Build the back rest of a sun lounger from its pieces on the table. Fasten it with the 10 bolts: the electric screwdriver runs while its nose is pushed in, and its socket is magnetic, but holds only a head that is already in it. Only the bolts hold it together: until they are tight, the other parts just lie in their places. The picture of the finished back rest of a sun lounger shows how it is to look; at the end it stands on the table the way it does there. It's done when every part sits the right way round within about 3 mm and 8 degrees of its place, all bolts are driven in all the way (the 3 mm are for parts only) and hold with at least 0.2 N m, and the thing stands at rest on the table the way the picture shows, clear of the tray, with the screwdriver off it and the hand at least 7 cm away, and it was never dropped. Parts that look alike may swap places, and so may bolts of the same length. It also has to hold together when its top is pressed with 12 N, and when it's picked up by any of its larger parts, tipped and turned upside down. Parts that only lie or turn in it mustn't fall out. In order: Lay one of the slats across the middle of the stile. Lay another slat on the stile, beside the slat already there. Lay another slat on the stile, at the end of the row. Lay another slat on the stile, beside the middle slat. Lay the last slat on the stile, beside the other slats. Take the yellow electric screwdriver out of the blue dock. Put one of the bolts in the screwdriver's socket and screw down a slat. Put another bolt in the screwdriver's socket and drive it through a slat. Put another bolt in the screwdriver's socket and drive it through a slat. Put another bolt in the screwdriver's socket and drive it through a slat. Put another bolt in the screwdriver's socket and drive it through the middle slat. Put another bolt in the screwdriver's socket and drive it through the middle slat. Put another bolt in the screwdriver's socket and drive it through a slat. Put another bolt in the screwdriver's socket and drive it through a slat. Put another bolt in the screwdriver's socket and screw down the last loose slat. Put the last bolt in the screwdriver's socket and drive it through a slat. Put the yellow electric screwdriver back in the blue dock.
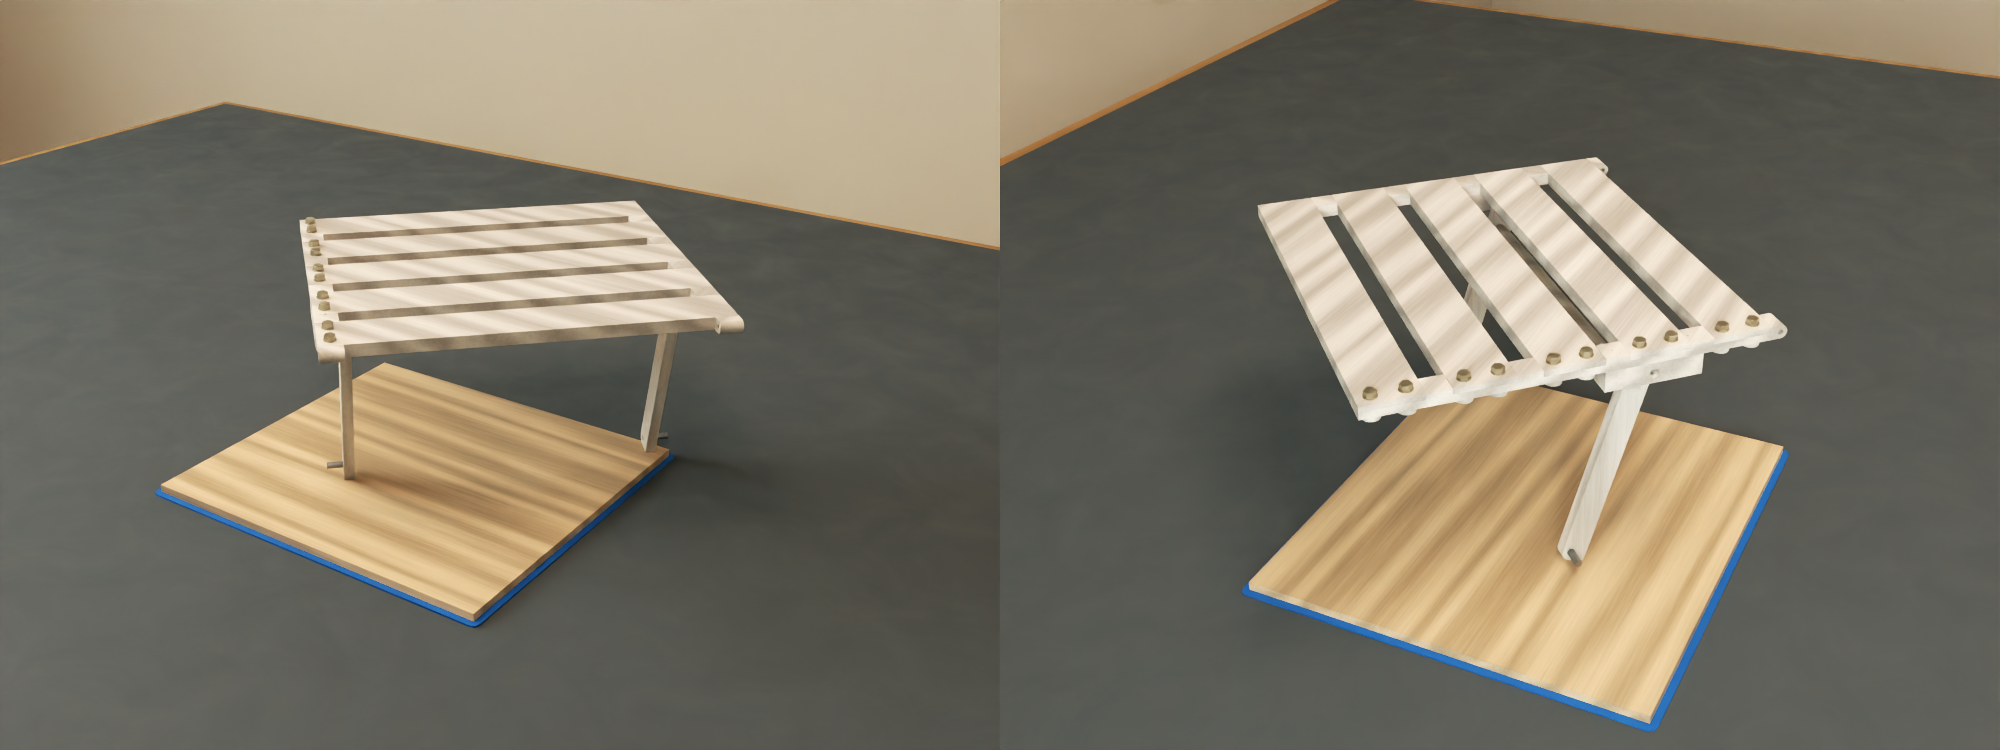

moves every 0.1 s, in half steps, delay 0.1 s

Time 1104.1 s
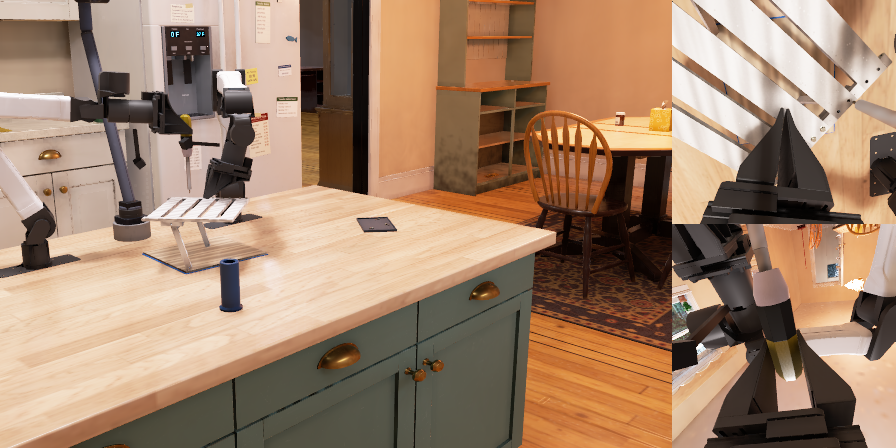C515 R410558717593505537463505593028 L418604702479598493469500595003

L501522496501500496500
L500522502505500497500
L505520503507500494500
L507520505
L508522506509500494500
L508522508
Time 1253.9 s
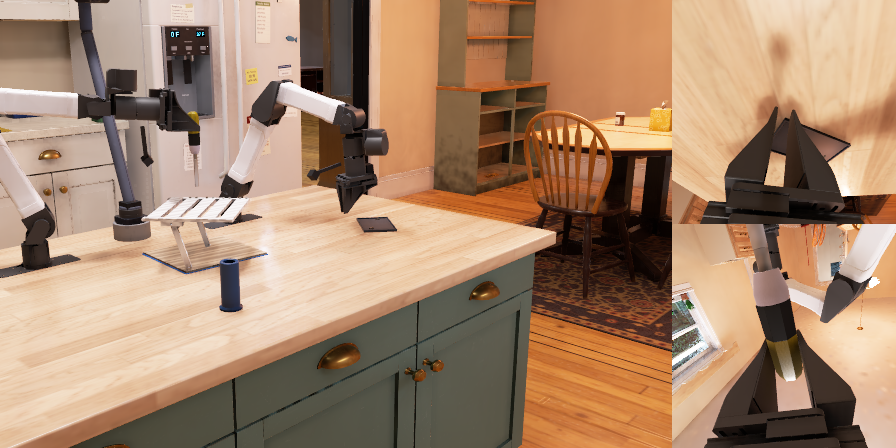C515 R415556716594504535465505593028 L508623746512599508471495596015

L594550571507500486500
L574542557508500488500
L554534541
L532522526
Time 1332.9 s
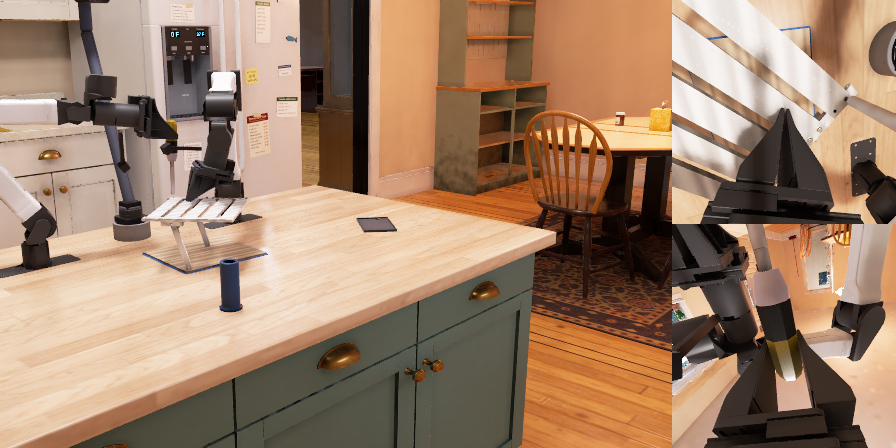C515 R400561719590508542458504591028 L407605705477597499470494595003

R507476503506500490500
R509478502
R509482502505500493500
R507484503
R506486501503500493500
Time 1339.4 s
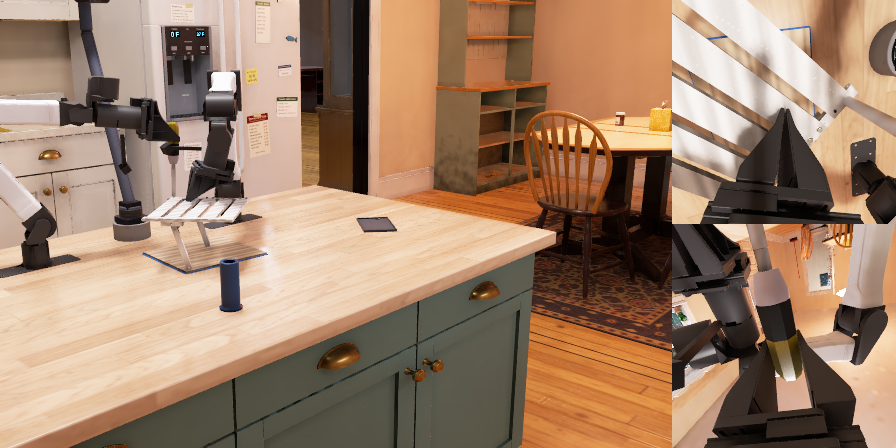C515 R401564719590510542457504590028 L407605705477597499470494595003

R464682477467500563500
R460682478467500563500
R460680478469500562500
hold
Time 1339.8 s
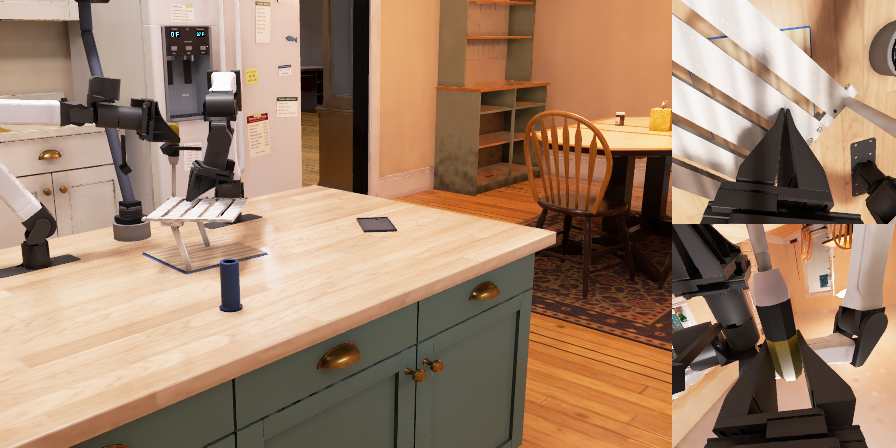C515 R401566719590513542457504590028 L407605705477597499470494595003

hold
R460678476
hold
hold
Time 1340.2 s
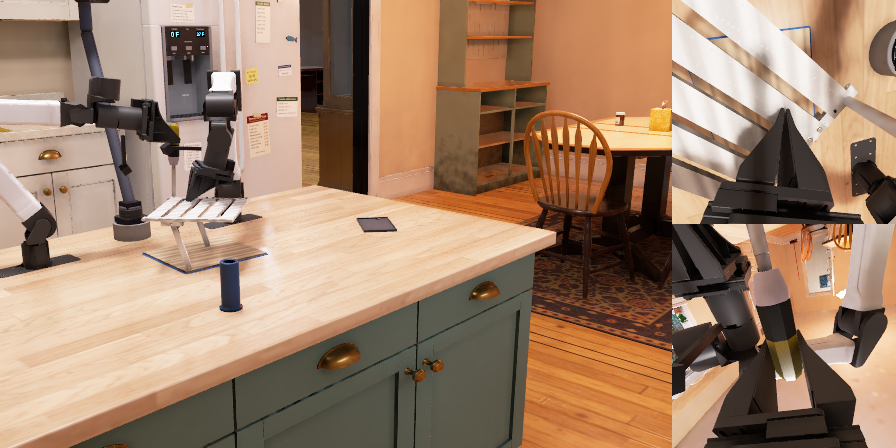C515 R401566719590513542457504590028 L407605705477597499470494595003

R460678478
hold
hold
hold
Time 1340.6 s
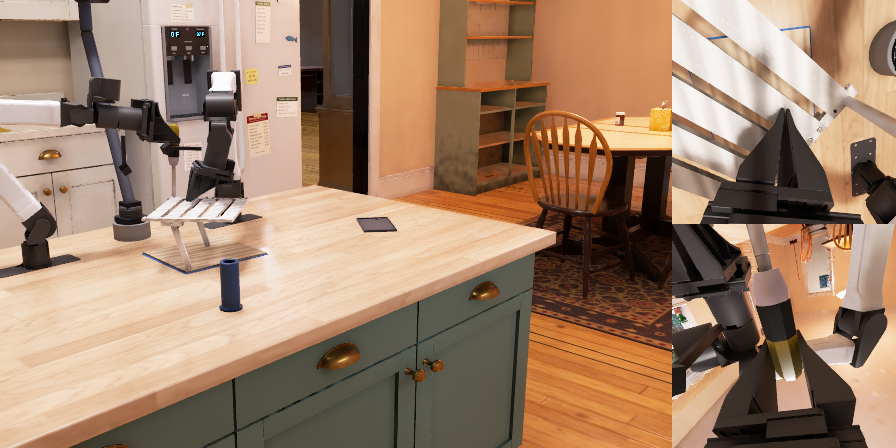C515 R401566720590513542457504590028 L407605705477597499470494595003

hold
R460678478
hold
hold
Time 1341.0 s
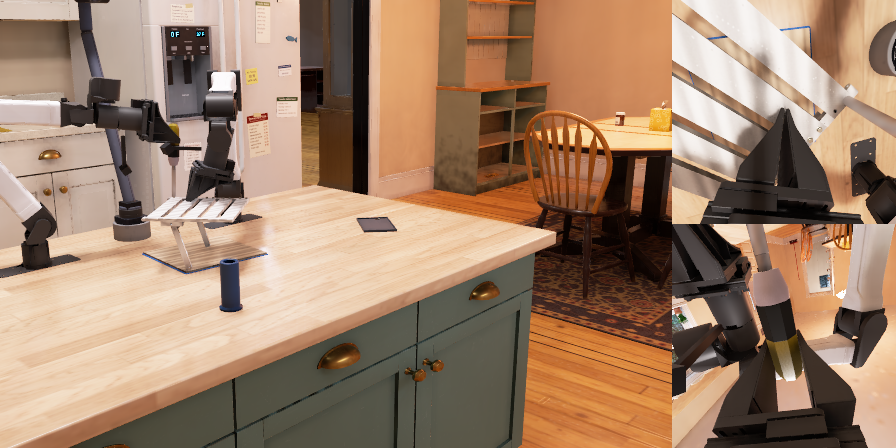C515 R401566720590513542457504590028 L407605705477597499470494595003

R460678476
hold
R460678476469500562500
hold
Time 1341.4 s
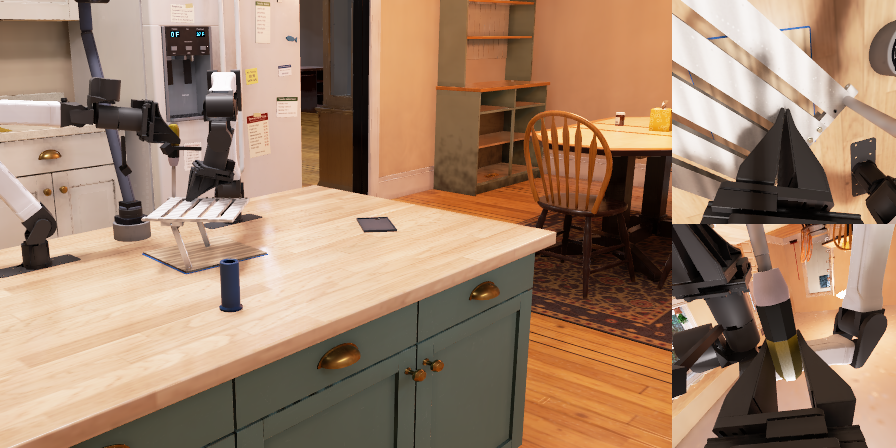C515 R401566720590513542457504590028 L407605705477597499470494595003

R460678478
hold
hold
hold
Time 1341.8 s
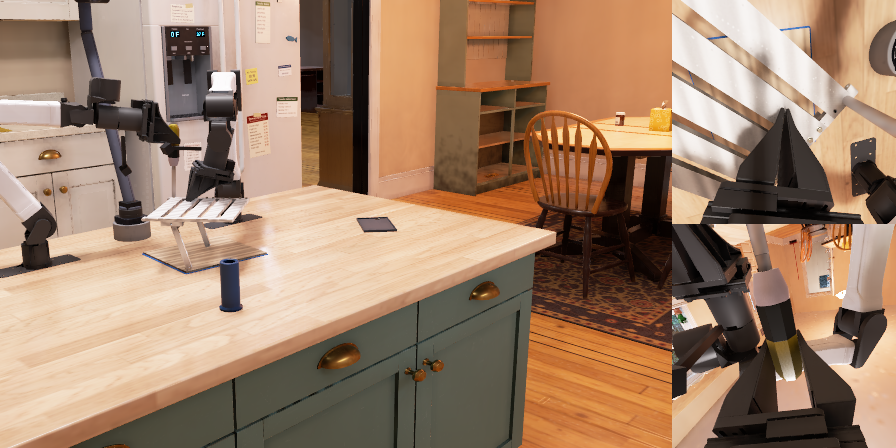C515 R401567720590513542457504590028 L407605705477597499470494595003

hold
hold
hold
hold
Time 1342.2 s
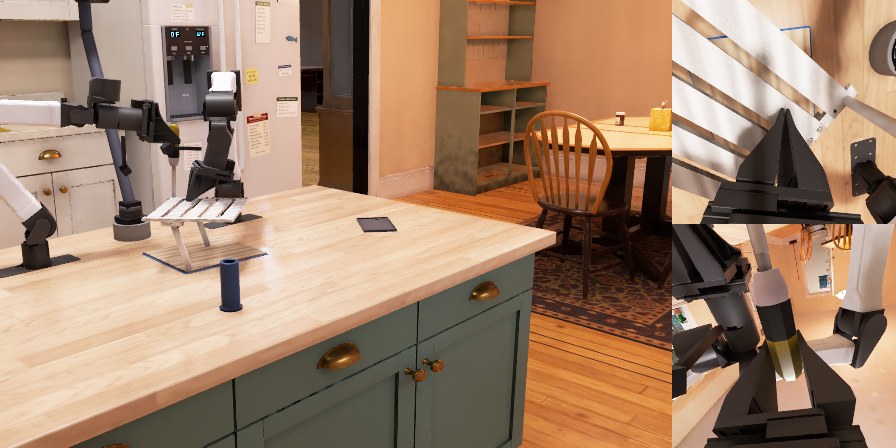C515 R401567720590513542457504590028 L407605705477597499470494595003

hold
hold
hold
hold
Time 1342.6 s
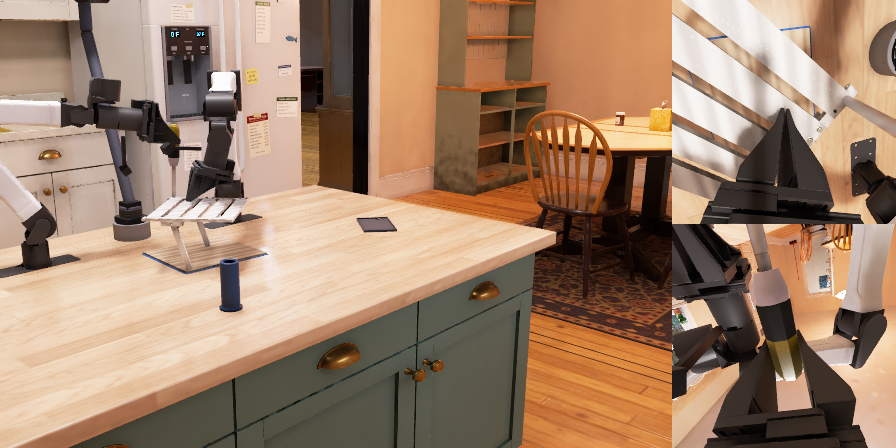C515 R401567720590513542457504590028 L407605705477597499470494595003

hold
hold
hold
R463666480470502558500
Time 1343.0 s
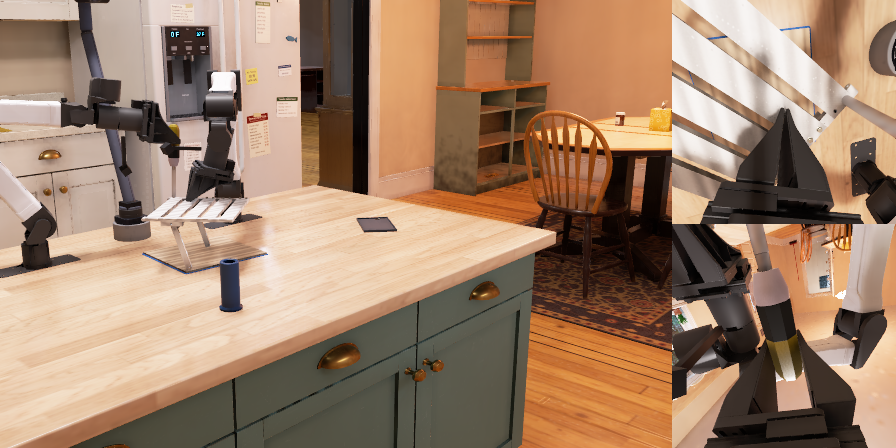C515 R401567720590513542457504590028 L407605705477597499470494595003

R469642482476502548500
R480610484482502537500
R490576490487500523500
R497542497492500512500
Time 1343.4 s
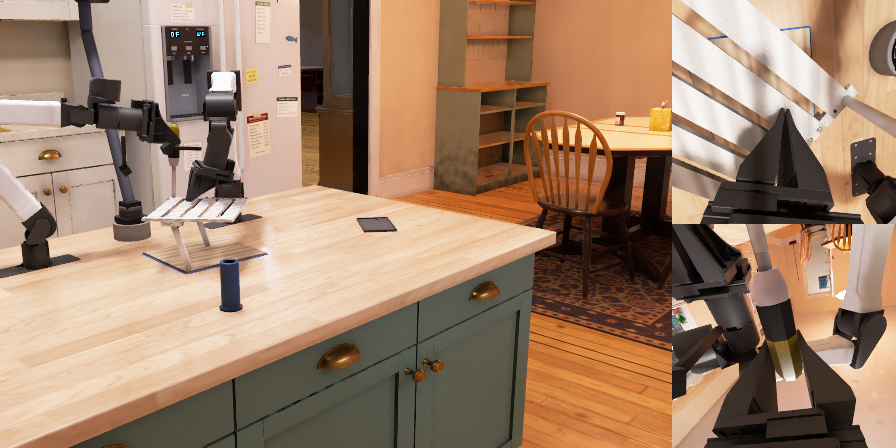C515 R401565719590512542457504590028 L407605705477597499470494595003

R502514500498502502500
R504496501502502498500
R504496501
R504496501
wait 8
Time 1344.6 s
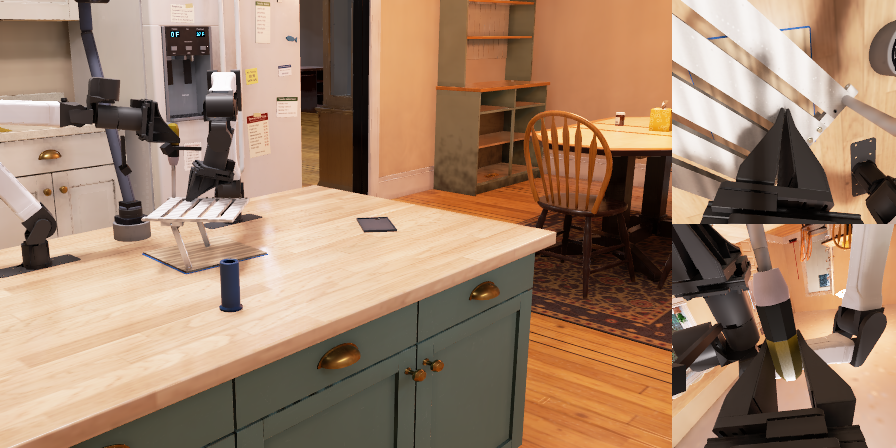C515 R401564719590510542457504590028 L407605705477597499470494595003

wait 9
R504490501501500496500
R502464500505500487500 L512524508510500492500
R500436498511500475500 L512528510512500491500
R496414499515500466500 L513532513514500491500
R490390500519498457500 L518536514
R487368495520500452500 L516538517516500490500
R487356495520500452500 L517540519
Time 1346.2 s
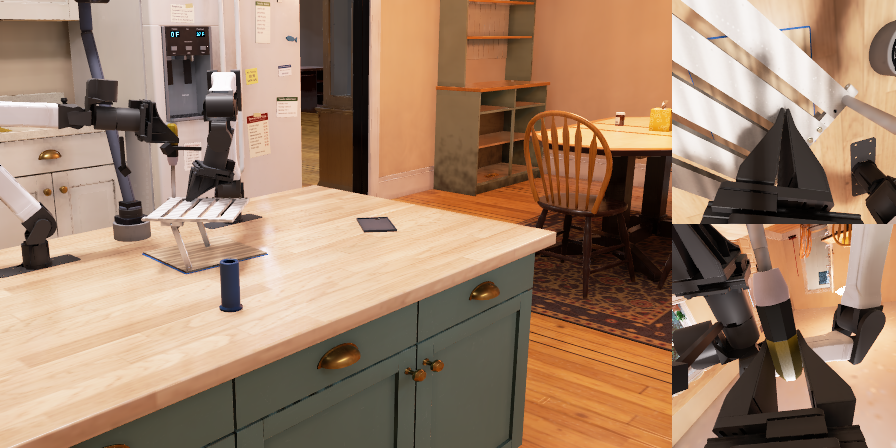C515 R400563719590507542457504590028 L407605705477597500470493595003

R493372497516500462500
R500410500510498479500
R502438502504500489500
R503456503501500496500
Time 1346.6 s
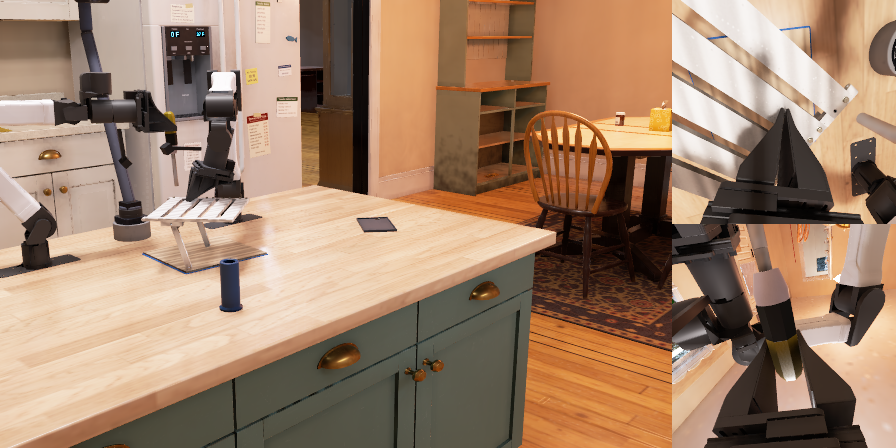C515 R400556719590501543457505590028 L408605705477597500470493595003

hold
hold
R502452500
hold
